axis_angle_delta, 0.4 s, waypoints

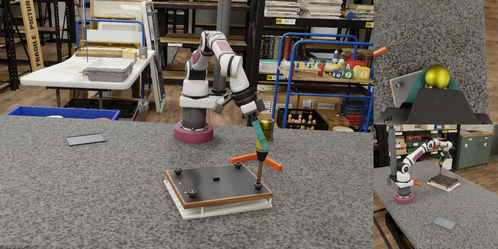R 535 214 192, 2 45 -89, 100 -3 1, 36. Camera 1596 27 608, -94 -3 -33, -5 100 4

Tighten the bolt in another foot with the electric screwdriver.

position: 2.2 -4.6 2.4; rotation: -0.07 0.03 -1.00 10.0; gripper: 0.0
